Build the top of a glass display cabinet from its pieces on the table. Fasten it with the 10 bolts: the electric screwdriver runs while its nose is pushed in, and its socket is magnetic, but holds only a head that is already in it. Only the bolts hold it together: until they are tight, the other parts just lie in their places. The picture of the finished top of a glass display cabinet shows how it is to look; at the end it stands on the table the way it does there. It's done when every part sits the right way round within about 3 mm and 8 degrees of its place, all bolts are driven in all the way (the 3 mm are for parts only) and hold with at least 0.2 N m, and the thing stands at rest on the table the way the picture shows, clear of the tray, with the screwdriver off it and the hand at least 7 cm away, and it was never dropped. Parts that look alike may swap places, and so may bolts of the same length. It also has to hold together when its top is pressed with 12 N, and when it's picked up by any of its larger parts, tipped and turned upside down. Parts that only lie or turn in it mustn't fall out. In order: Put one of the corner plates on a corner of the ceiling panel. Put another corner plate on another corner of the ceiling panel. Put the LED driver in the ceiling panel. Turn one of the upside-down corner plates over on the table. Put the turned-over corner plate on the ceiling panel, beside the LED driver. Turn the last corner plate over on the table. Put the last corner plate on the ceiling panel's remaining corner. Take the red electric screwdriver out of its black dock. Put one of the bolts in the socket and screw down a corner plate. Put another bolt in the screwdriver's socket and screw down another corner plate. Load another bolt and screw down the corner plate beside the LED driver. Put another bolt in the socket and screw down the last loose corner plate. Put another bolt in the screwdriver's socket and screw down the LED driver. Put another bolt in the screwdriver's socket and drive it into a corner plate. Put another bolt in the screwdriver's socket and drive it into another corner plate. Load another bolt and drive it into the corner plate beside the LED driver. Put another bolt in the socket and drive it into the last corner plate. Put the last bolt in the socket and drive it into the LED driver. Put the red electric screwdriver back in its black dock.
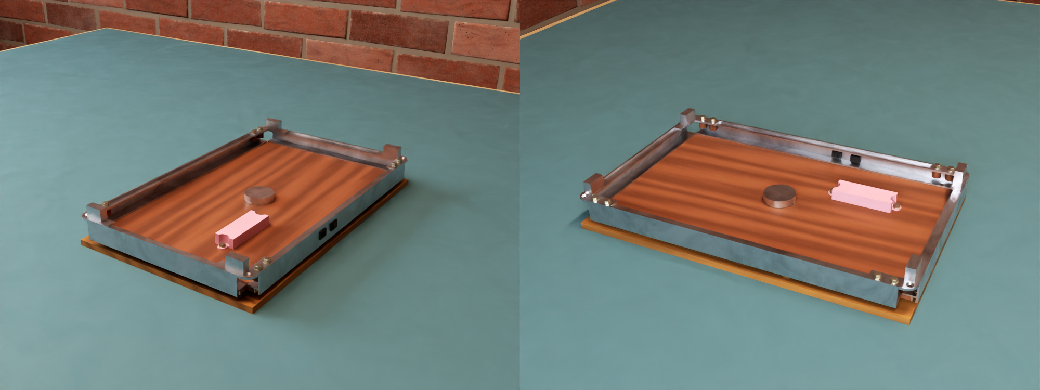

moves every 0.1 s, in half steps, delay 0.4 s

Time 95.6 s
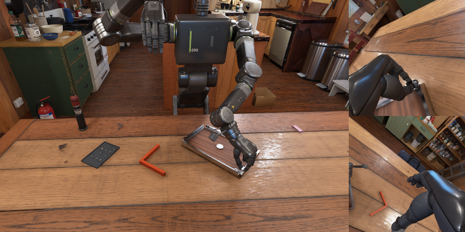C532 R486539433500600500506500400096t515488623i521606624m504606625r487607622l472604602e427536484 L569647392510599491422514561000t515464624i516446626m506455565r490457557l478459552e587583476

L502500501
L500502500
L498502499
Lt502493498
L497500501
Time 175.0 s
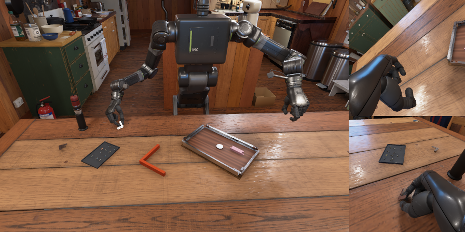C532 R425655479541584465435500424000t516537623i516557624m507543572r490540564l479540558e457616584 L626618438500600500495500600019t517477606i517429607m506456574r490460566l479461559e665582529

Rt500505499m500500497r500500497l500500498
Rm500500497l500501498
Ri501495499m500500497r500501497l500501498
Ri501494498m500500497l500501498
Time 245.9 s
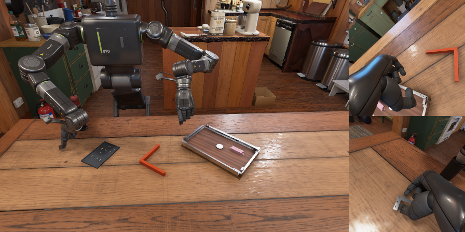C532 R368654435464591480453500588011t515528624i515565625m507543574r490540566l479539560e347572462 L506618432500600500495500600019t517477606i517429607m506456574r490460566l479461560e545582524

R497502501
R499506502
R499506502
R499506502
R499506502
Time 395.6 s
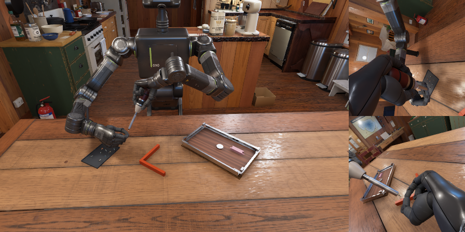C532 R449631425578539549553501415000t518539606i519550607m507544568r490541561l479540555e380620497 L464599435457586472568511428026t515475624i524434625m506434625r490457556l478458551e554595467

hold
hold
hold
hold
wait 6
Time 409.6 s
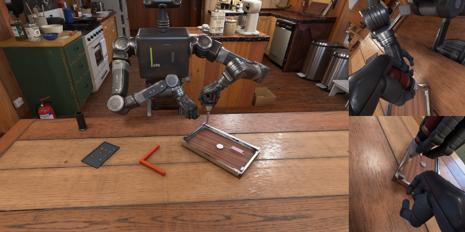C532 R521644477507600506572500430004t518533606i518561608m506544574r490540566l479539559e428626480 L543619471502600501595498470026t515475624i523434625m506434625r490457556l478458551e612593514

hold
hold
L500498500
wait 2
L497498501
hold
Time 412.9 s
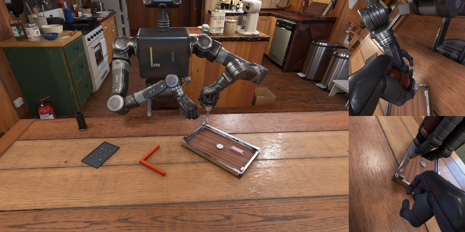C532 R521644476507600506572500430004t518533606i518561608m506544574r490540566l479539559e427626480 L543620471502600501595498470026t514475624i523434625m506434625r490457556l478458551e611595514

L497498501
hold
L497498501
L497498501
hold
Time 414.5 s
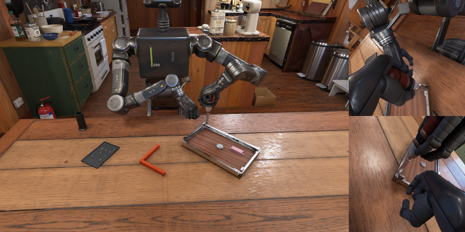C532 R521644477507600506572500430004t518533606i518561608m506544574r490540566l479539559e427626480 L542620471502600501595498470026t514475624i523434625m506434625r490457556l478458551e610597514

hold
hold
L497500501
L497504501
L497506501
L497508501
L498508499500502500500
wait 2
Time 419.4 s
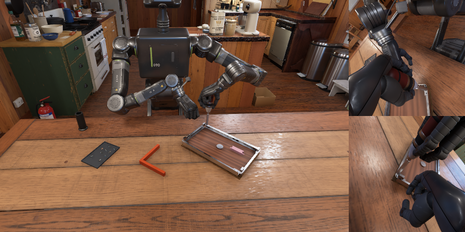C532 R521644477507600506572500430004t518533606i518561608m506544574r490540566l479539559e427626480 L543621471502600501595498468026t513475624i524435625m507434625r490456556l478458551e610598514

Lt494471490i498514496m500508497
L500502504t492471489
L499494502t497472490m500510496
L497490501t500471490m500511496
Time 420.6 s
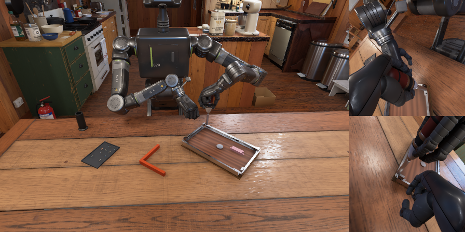C532 R521644477507600506572500430004t518533606i518561608m506544574r490540566l479539559e427626480 L542622471502600501595498468026t514475624i524435625m506434624r490457556l478458551e610598514

L497496501m500510496
L498492499m500511496
hold
L498502499t501471490
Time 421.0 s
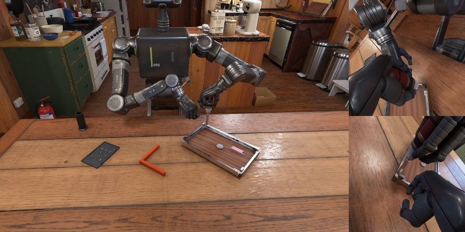C532 R521644477507600506572500430004t518533606i518561608m506544574r490540566l479539559e427626480 L542622471502600501595498468026t515475624i524435625m506434624r490457556l478458551e610598514

L497510501
L497514501
hold
hold
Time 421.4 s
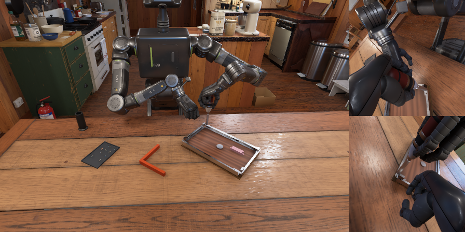C532 R521644477507600506572500430004t518533606i518561608m506544574r490540566l479539559e427626480 L542621471502600501595498468026t514475624i524435625m506434624r490456556l478458551e610598514

Lt494470489m501508497
L499502502
L497494501t499472490m500511496
L497492501
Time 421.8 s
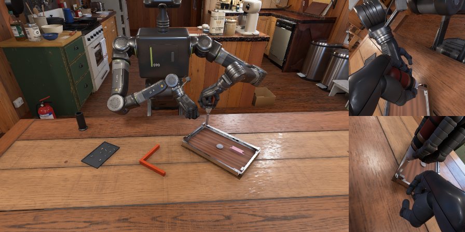C532 R521644477507600506572500430004t518533606i518561608m506544574r490540566l479539559e427626480 L542622471502600500595498469025t517476624i523434625m506435624r490457556l478458551e610598514

L498494499t501471490
L498502499
L498508499
L497512501
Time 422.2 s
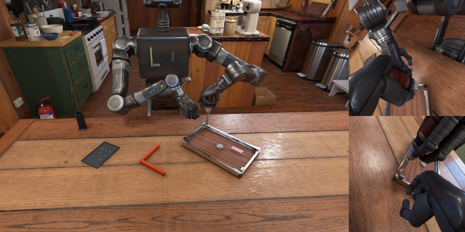C532 R521644477507600506572500430004t518533606i518561608m506544574r490540566l479539559e427626480 L542622471502600501595498468026t513475624i524435625m507434624r490456556l478458551e610598514

hold
hold
Lt495470489m500508497
L499502502t493471489
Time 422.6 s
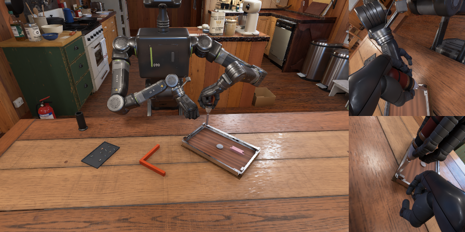C532 R521644477507600506572500430004t518533606i518561608m506544574r490540566l479539559e427626480 L542622471502600501595498468026t514475624i524435625m506434624r490456556l478458551e610598514

L499494502t498471490m500510497
L500492500t500471490m500511496
L498494499
L498502499t501471490
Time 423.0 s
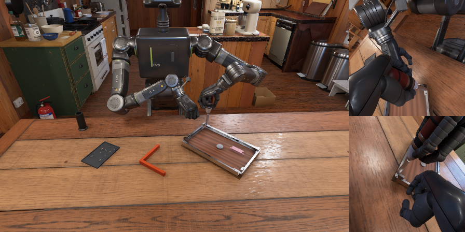C532 R521644477507600506572500430004t518533606i518561608m506544574r490540566l479539559e427626480 L542622471502600501595498468026t514475624i524435625m506434624r490457556l478458551e610598514

L497510501
L499512502
L500510500t502471490
hold
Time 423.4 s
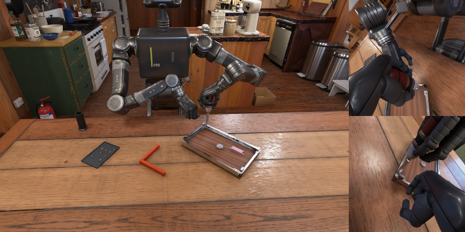C532 R521644477507600506572500430004t518533606i518561608m506544574r490540566l479539559e427626480 L542621471502600501595498468026t513476624i524435625m506434625r490456556l478458551e610598514

L499506502t495470489m500509497
L499502502t497471490
L499496502
L498492499
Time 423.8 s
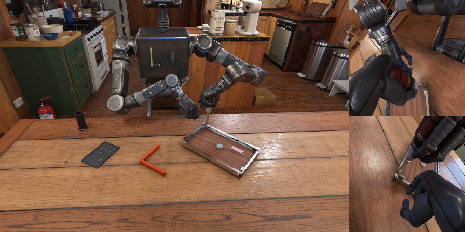C532 R521644477507600506572500430004t518533606i518561608m506544574r490540566l479539559e427626480 L542622471502600500595498469025t519476624i523434625m506436624r490457556l478458551e610598514

L498494499t501471490m500511496
L498502499
L498510499
L498512499
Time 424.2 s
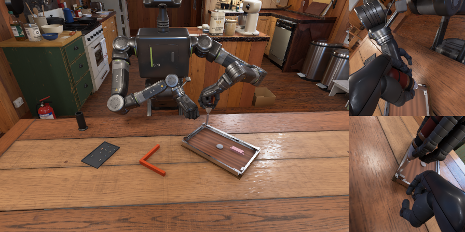C532 R521644477507600506572500430004t518533606i518561608m506544574r490540566l479539559e427626480 L543622471502600501595498468026t513475624i524435625m506434625r490456556l478458551e610598514

L498510499t502471490
Lt499471490
Lt495470489m500508497
L499502502t498471490m500510497
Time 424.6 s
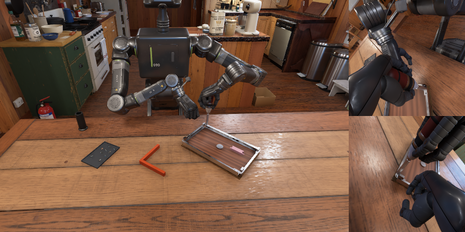C532 R521644477507600506572500430004t518533606i518561608m506544574r490540566l479539559e427626480 L543622471502600501595498468026t514475624i524435625m506434625r490456556l478458551e610598514

L497496501
L497492501m500511496
Lt501471490
L498502499
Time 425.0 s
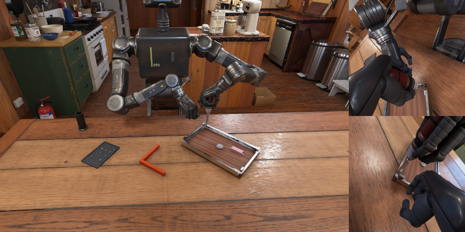C532 R521644477507600506572500430004t518533606i518561608m506544574r490540566l479539559e427626480 L543622471502600500595498468026t514475624i524435625m506434625r490456556l478458551e610598514

L497510501
L499512502
L499510502
Lm499510497
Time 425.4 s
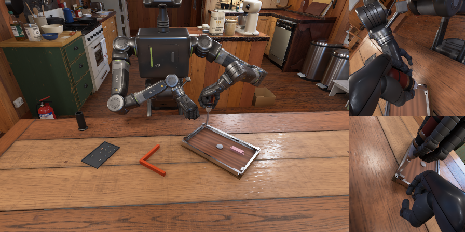C532 R521644477507600506572500430004t518533606i518561608m506544574r490540566l479539559e427626480 L542621471502600501595498468026t514475624i524435625m507434625r490456556l478458551e610598514

Lt495470489m500508497
L499502502t499471490m500510497
L498496499m500510496
L496492498t501471490
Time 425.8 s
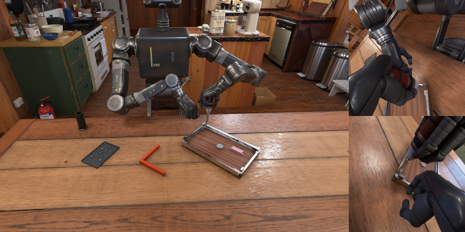C532 R521644477507600506572500430004t518533606i518561608m506544574r490540566l479539559e427626480 L542622471502600500595498469026t517476624i523434625m506435624r490456556l478458551e610598514

hold
L497502501
L497510501t502471490
L497512501
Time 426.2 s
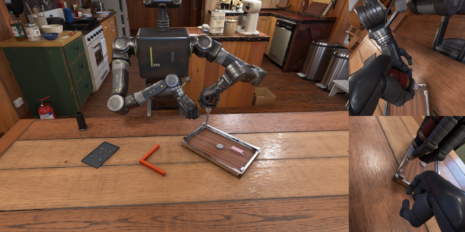C532 R521644477507600506572500430004t518533606i518561608m506544574r490540566l479539559e427626480 L543622471502600500595498468026t513476624i524435625m507434625r490456556l478458551e610598514

L497510501
Lt498471490
Lm500508497
Lt497471490
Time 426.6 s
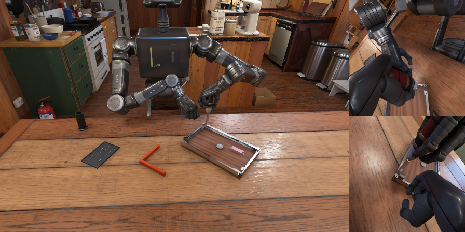C532 R521644477507600506572500430004t518533606i518561608m506544574r490540566l479539559e427626480 L542622471502600500595498468026t516476624i524435625m506435624r490456556l478458551e610598514

hold
Lt500471490
hold
Lt501471490i498512496
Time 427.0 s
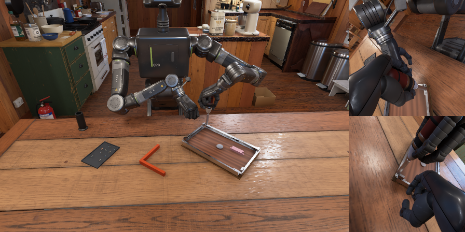C532 R521644477507600506572500430004t518533606i518561608m506544574r490540566l479539559e427626480 L542623471502600500595498468026t514476624i524435625m506435624r490456556l478458551e610598514

hold
L499500497503500504500
L503492495505500504500
L509490491509500509500
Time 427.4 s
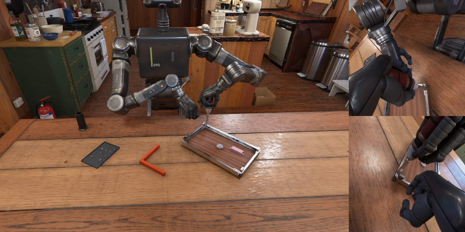C532 R521644477507600506572500430004t518533606i518561608m506544574r490540566l479539559e427626480 L542623471502600500595498468026t514476624i524435625m506435624r490456556l478458551e610598514

L513496486512502512500
L517500484513500515500t501470490
L519500484513500515500
L519500484513500515500m500510497
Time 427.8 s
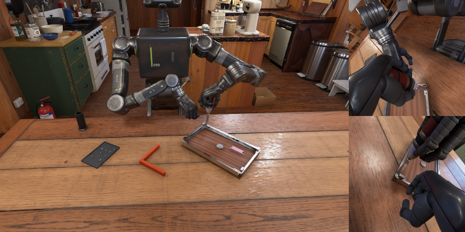C532 R521644477507600506572500430004t518533606i518561608m506544574r490540566l479539559e427626480 L543622470501600502595500468026t514476624i524435625m506435624r490456556l478458551e610598514

L517502484513500515500
L517502484513500515500t502471490i498513496
L519500484513500515500
L516500485511500514500
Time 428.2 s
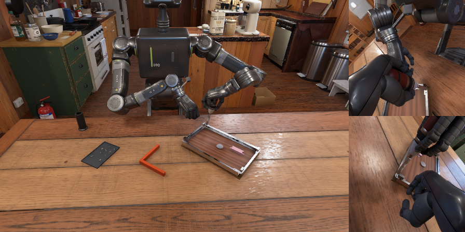C532 R521644477507600506572500430004t518533606i518561608m506544574r490540566l479539559e427626480 L546622468490599511594513469026t514476624i524435625m506434624r490456556l478458551e609599514

L513496486510500511500
L507488490505500507500
L502480496
L497472501
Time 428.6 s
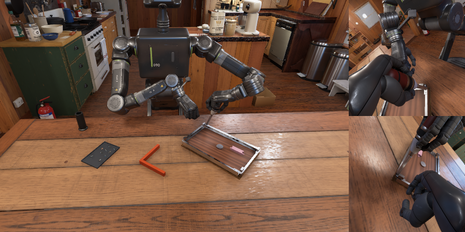C532 R521644476507600506572500430004t518533606i518561608m506544574r490540566l479539559e427626480 L550622465479596521592526470026t514476624i524435625m506434625r490456556l478458551e608601513

L496460503
L498450504
L498444504
L498456504t503470490
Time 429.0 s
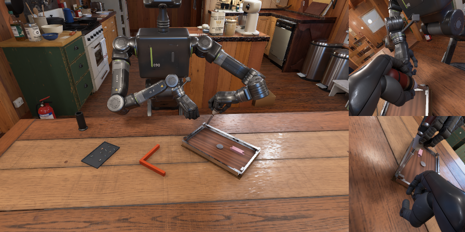C532 R521644476507600506572500430004t518533606i518561608m506544574r490540566l479539559e427626480 L551621463475594524591532472026t514476624i524435625m506434625r490456556l478458551e607602511

L499476502
L499492502
hold
Lt503470489
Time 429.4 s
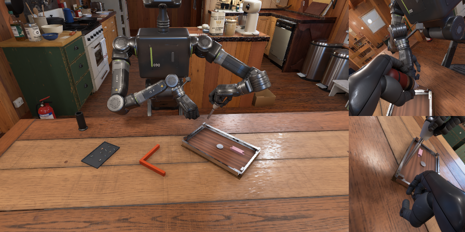C532 R521644476507600506572500430004t518533606i518561608m506544574r490540566l479539559e427626480 L551612464475594524591531471026t514476624i524435625m506434625r490456556l478458551e607599510

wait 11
Lt504470489
hold
hold
hold
hold
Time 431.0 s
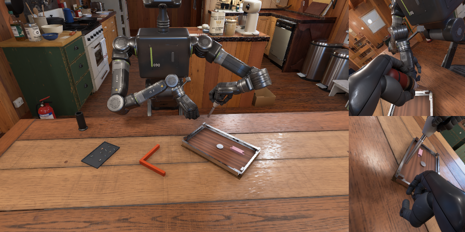C532 R521644476507600506572500430004t518533606i518561608m506544574r490540566l479539559e427626480 L551610464475594524591531471026t514476624i524435625m506434625r490456556l478458551e607599509

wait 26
R496486500500502500500
R490468497500506500500
R470466488501518498500
R448482475501530498500
R428498465501538498500
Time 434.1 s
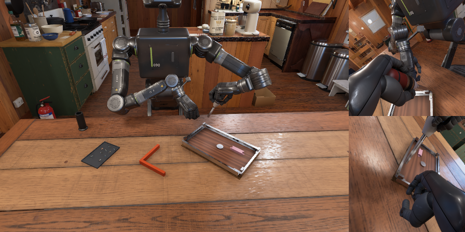C532 R521644476507600506572500430004t518533606i518561608m506544574r490540566l479539559e427626480 L551610464475594524591531471026t515476624i524435625m506434625r490456556l478458551e607599509

R422500463501540498500
R422502463502540496500
R422506463501540498500e446504516 Lm499511496
R425506462501540498500 Li498512496
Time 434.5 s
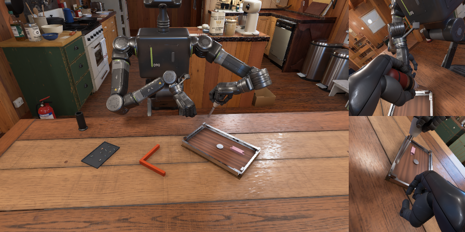C532 R514639473509599506561499421004t518533606i518561608m506544574r490540566l479539559e423626481 L551610464475594524591531472026t515476624i524435625m506434625r490456556l478458551e607599509

R425504462501540498500
R426504460501540498500 Lm500510496
R424504459499540497500
R424504459499540497500
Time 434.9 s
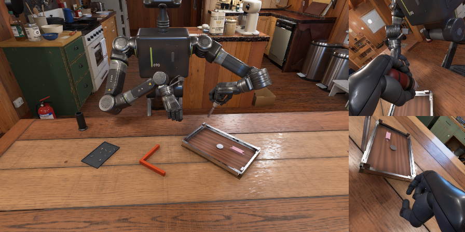C532 R501640466512599505540500408004t518533606i518561608m506544574r490540566l479539559e414627484 L551610464475594524591531471026t515476624i524435625m506434625r490456556l478458551e607599509

R423504461499542497500
R423504461499542497500e461496517
R425504462499540497500
R423504461499540497500
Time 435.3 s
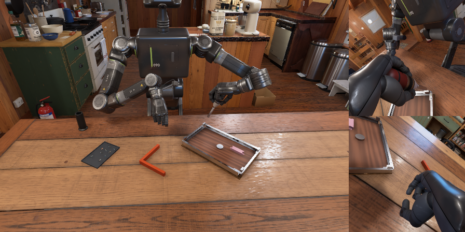C532 R485641457515599501511499401004t518533606i518561608m506544574r490540566l479539559e403628489 L551610464475594524591531471026t515476624i523435625m506434625r490456556l478458551e608599509

R424504464501540498500
R424502464499540497500
R425500462499540497500
R423500461498540499500e476490508
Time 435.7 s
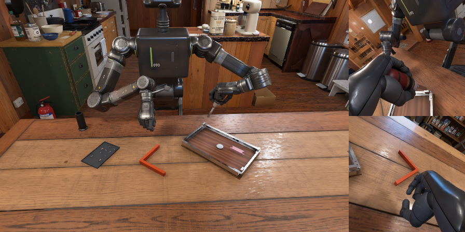C532 R470643448516599496483499402004t518533606i518561608m506544574r490540566l479539559e396628493 L551610464475594524591531472026t515476624i523435625m506434625r490456556l478458551e608599509

R423500461498540499500
R424500464496540498500
R426504465496540498500
R426504465498542499500
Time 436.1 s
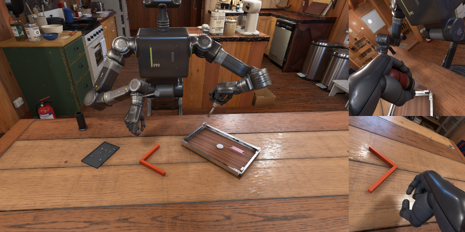C532 R458643442517598492460500409004t518533606i518561608m506544574r490540566l479539559e392627495 L551610464475594524591531471026t515476624i523435625m506434625r490456556l478458551e608599509

R426502465498540499500e489494499
R426502465496540498500
R426504465496538498500
R435506469498534499500
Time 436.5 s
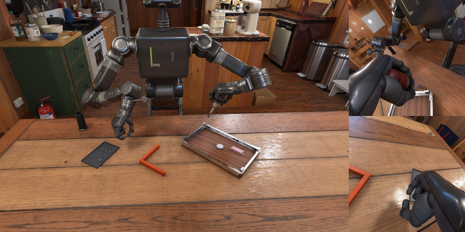C532 R443644434515598486436499423004t518533606i518561608m506544574r490540566l479539559e388626497 L551610464475594524591531471026t515476624i523435625m506434625r490456556l478458551e608599509

R444508473498528499500
R464516483498520499500
R483526494 Lt503470489
R496524500
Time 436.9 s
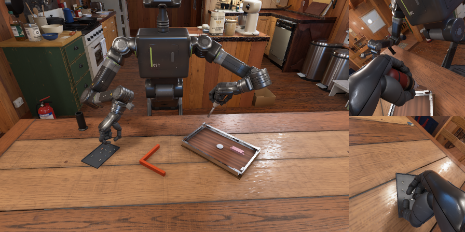C532 R428645426512597481418499443004t518533606i518561608m506544574r490540566l479539559e387625497 L551610464475594524591531472026t515476624i523435625m506434625r490456556l478458551e608599509

R499512502
hold
Li499512496
Lm500510497
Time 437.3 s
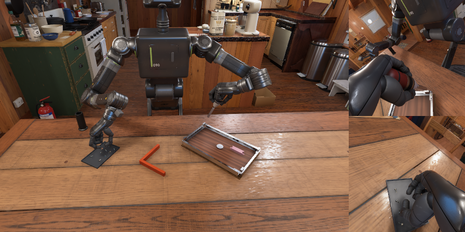C532 R420649422510597479410500456004t518533606i518561608m506544574r490540566l479539559e387626498 L551610464475594524591531471026t515476624i523435625m506434625r490456556l478458551e608599509

hold
hold
hold
hold
